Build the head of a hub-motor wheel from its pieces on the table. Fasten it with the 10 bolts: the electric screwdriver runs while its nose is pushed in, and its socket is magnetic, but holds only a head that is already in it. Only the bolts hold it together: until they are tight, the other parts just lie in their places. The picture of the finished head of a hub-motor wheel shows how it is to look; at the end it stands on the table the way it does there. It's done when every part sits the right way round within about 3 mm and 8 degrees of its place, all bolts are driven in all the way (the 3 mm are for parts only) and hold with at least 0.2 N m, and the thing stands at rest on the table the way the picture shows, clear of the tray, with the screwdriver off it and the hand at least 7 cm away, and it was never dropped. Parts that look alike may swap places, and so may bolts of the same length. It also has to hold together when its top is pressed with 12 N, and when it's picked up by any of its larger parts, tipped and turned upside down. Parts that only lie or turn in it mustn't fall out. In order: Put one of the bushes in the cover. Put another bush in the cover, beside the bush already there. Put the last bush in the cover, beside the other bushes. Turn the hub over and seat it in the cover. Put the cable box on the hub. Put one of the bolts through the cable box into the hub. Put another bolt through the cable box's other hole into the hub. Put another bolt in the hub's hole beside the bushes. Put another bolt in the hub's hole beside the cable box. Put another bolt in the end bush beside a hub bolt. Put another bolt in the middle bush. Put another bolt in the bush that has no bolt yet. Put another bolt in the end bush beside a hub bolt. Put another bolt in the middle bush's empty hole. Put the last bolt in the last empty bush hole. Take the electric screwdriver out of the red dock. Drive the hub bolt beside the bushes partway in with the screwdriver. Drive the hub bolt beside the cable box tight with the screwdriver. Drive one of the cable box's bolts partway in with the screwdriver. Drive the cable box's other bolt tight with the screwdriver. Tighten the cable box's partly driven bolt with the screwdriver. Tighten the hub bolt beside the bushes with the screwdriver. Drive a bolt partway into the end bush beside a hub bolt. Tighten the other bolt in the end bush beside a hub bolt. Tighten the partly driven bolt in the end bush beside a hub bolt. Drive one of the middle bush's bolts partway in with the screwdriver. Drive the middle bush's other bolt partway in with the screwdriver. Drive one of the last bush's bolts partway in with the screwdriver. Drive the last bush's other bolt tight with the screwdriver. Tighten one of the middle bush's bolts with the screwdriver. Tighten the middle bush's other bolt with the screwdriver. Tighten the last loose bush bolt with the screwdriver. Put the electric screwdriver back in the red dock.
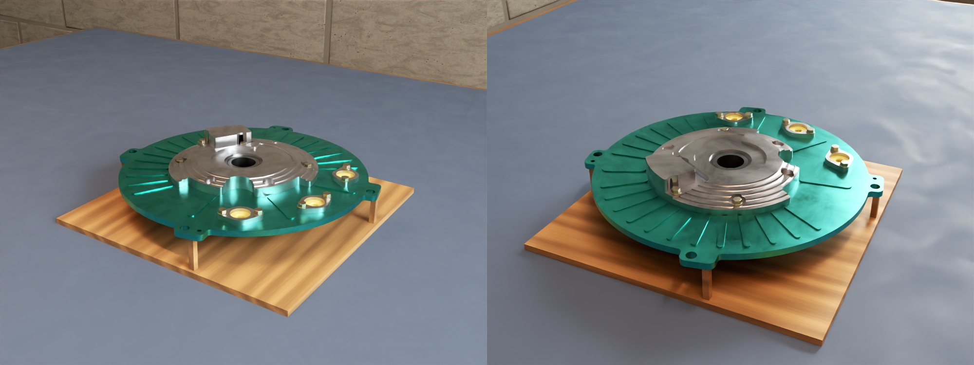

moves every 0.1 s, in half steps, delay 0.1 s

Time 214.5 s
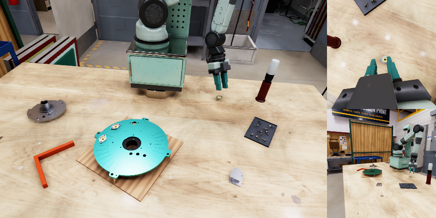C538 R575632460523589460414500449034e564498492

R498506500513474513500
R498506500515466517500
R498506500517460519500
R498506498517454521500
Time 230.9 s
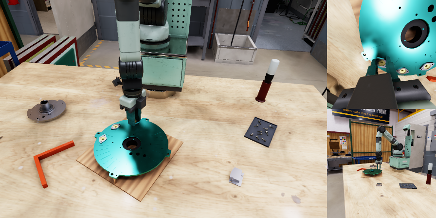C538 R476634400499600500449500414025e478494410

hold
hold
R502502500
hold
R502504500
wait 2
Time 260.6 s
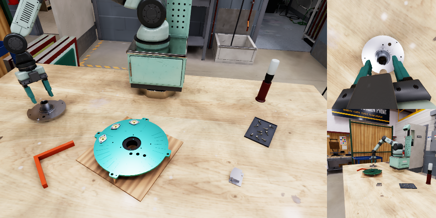C538 R376630428519597484433501426058e406514477

R500510498
R500510498
R498510500
R498510500
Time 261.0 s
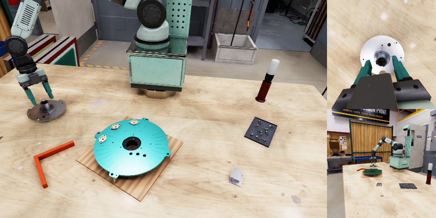C538 R376632428519597484432501427058e405515476

R500510500
R500510500
R500512500
R500512500
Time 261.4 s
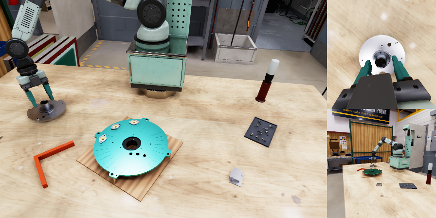C538 R376635428519597484432501427058e405517476

R500510500
R500510500
R500510500
R500510500
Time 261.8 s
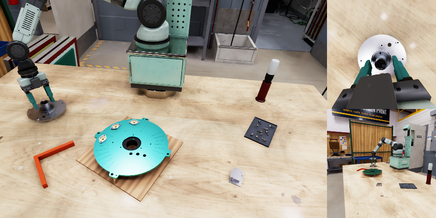C538 R376637428519597484432501427058e404519476

R500510500
R502508500
R502508502
hold
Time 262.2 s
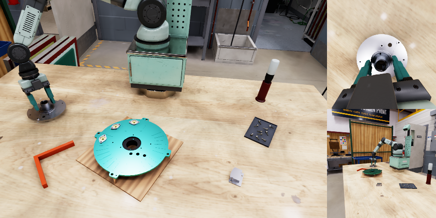C538 R376639428519597484432501427058e403520476

R500502500
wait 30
R500500500500500500460
R500500500500500500460
R500500500500500500460
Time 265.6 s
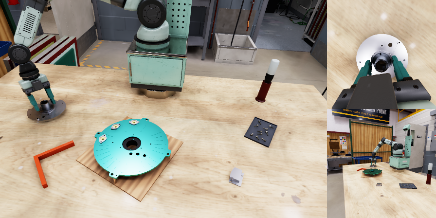C538 R376640428519597484432501427058e403521475

R500500500500500500460
R500500500500500500460
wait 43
R500496500
R500486500
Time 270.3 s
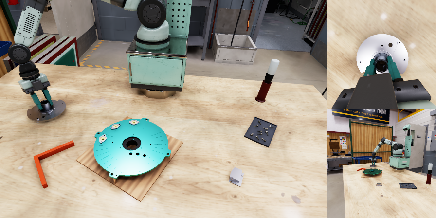C538 R376640428518597484432501427033e403521476

R500470500502500500500
R498444502504500502500
R494434506510504503500
R491452513524508507500
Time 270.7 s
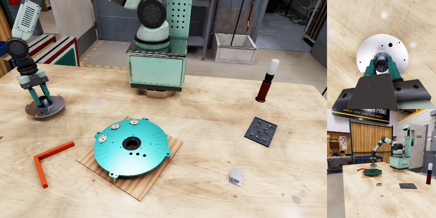C538 R376632428517598487431502427033e405516475

R489474517535512512500
R485480517537514518500
R481480517533514522500
R479482517532514526500
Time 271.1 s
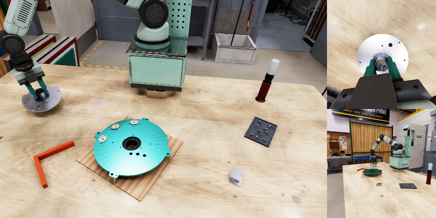C538 R373626432507599510424512436033e411507462

R477482515528514526500
R479482513522514527500
R479484511518512527500
R481492509515510523500
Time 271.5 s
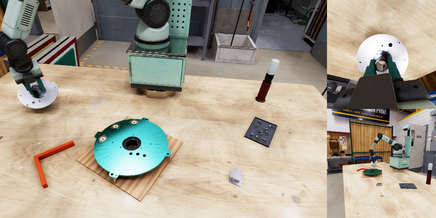C538 R369623435489595529416507446033e418504447

R484502507511508517500
R492514502507504510500
R498520502
R500518502
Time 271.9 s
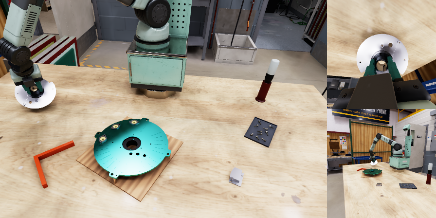C538 R366625436481591536413501451033e422506438

R500510502500500502500
R500502500
hold
R500496500502500500500
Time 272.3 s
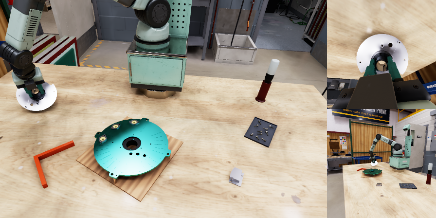C538 R366628437480591536413501451033e421508437

hold
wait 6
R500498500500500502506
R498504498
R498506498502500500500
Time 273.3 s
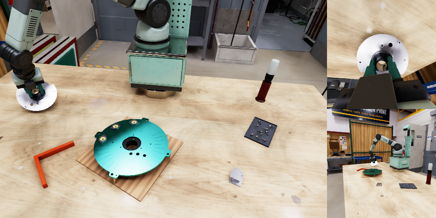C538 R366628437480591536413501451033e421508437

R500504500
R500502500
R502502498502500502500
R502498494506500504500
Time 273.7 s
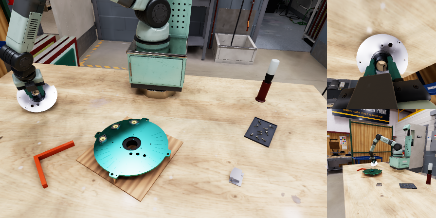C538 R366630437481591536413501451034e421510436

R504496492510500505500
R506494492512500507500
R508494492515500509500
R508492492517500509500
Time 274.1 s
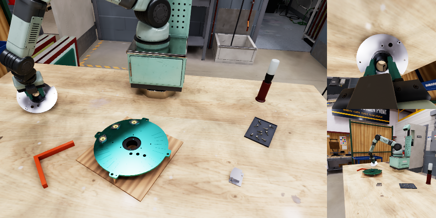C538 R366630435477588542413501451034e423512431

R507492488521500511500
R509492485525500513500
R509492483527500516500
R509492481527500516500
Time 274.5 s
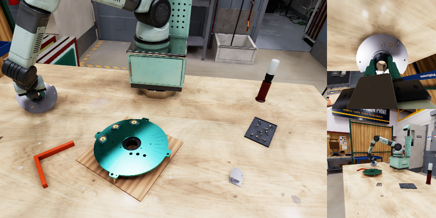C538 R368628433470578555413501451034e430516421

R511492481527500516500
R511494481527500516500
R509494481527498516500
R509496479527498514500
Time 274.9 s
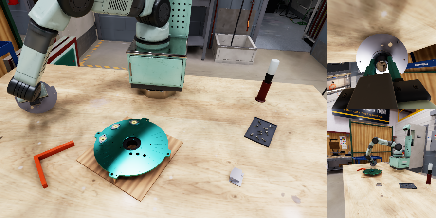C538 R370627429461560570413500451034e437526409

R511498479529500516500
R513500481525500515500
R513504481
R513506479
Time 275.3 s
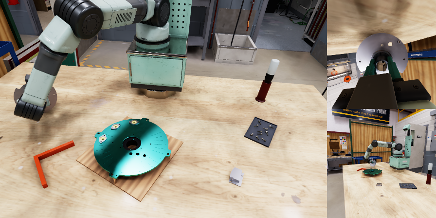C538 R372626425455540580413500451034e443539402

R515508477
R515508479
R513510481
R511510479
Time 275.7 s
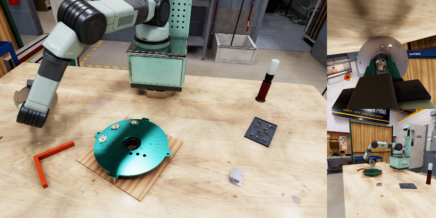C538 R375627420455539580413500451034e445541401

R511514479
R511514481
R513516483
R511516485
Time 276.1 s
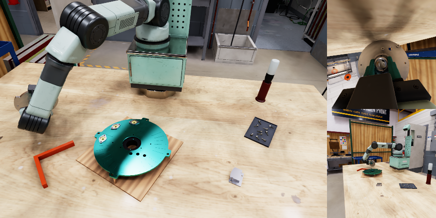C538 R377630416454539580413500450034e446544400

R509518487
R505518488
R505520490
R506520492
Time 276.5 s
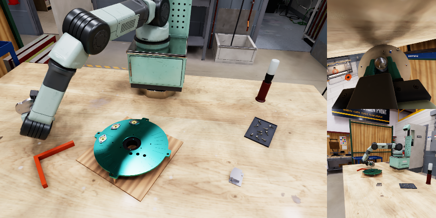C538 R379633413454539580413500450034e447548399

R504520496
R504520496
R502518498
R500516498
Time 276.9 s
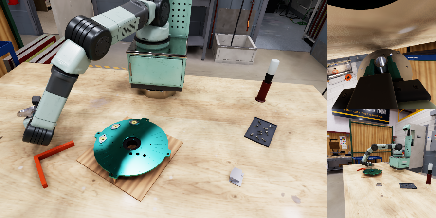C538 R381637410455539580413500450033e448552399

R500516500
R498512502500500500500
R498510502
R498508502
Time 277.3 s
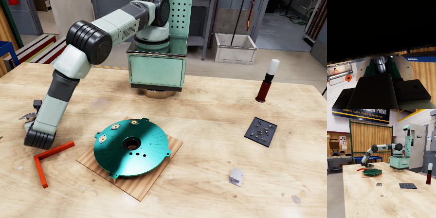C538 R381640409455540580413500450033e448556399

R498508502
R498504502
R498504502
hold
hold
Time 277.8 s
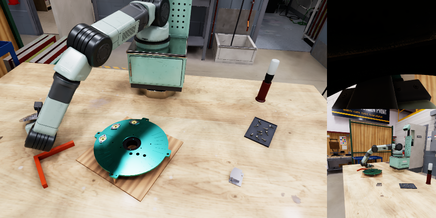C538 R381641409455540580413500451034e447557399

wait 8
R498504502500500500514
R498506502500500500512
hold
hold
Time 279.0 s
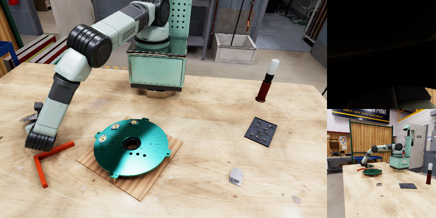C538 R381642409455540580413501451046e447558400

hold
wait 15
R504498494
R509492481
R522482465
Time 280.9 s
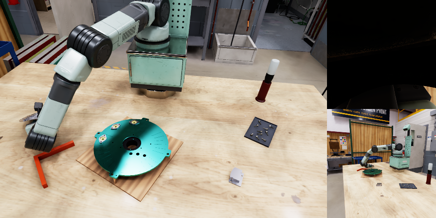C538 R382642408455540580413500451046e447558400

R533470448
R542460431498502498500
R547452421496504498540
R540444435492514494540
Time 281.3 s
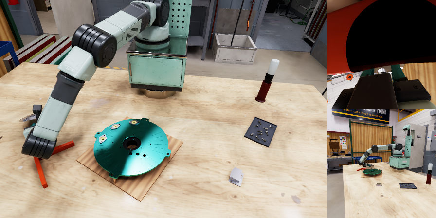C538 R389635395456541580412500452046e452557397

R532432458483526487540
R513428489475534483540
R497436516471540482531
R490450531469542482500
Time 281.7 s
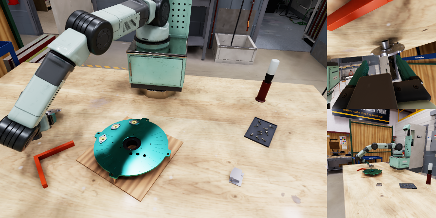C538 R395621388476556580405503469084e449548398

R486462531467542484500
R486478529465542486500
R486486529465542486500
R484494527465540488500
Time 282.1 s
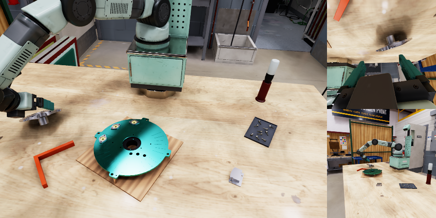C538 R392614395507575565401510499094e437531408

R481498525463540490500
R481502525461538492500
R479502525459538492500
R479504523462538496500
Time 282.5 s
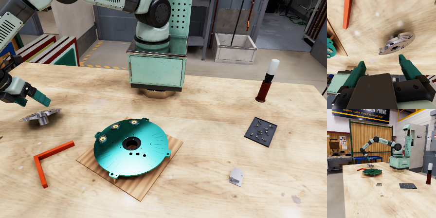C538 R388614401528589537405520523094e426520422

R477506525462538498500
R477508523460536500500
R473512526460536502500
R473516524462534506500
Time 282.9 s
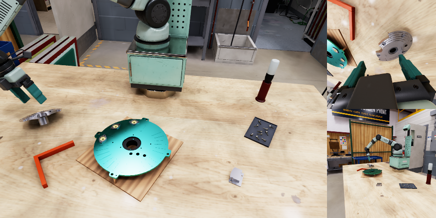C538 R384615405534594500414531542094e419511438

R475518520464532508500
R477522517468528508500
R479524515472522508500
R488526507480516507500
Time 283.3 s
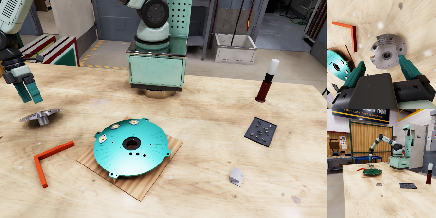C538 R378620410525592470423538551094e413507455

R498528498488510505500
R504526494494506502500
R506522494
R504512494
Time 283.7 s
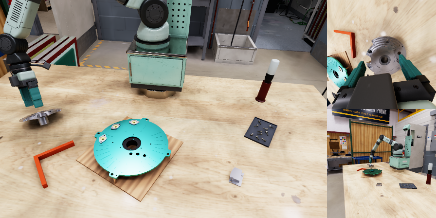C538 R378626409520590461426540554094e410510462

hold
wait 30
R500502500
R500506498
R500508496
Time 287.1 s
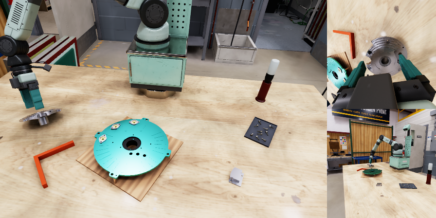C538 R378627409520590461425540554094e410511461

R502508496
R502508496500502500500
R502508496
R502508496
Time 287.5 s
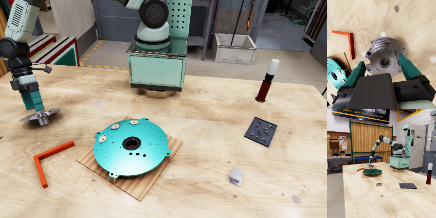C538 R378628408519590461426540554094e409512460

R500508496
R500508496
R500506498
hold
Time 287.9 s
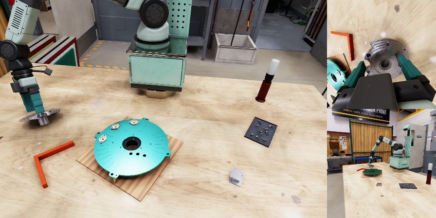C538 R379630407519590461426540554094e409513460

R500500500
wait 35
R500500500500502500500
R502502500
R502502498
R502504498500500502500
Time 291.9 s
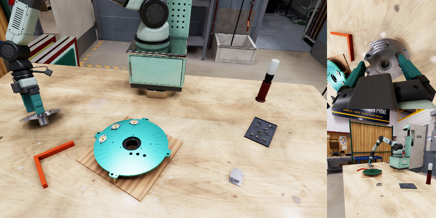C538 R379631407519590461426540555094e409514460

R504506496
R504506496
R502506500
R498506502
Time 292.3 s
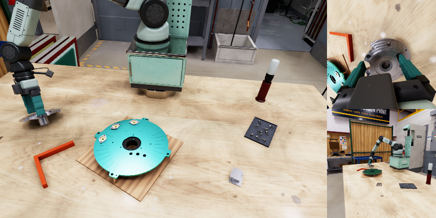C538 R379632406518590461426539555094e408514459

R498506502500500498500
R500506500498500496500
R502504500496498496500
R502504498496498496500
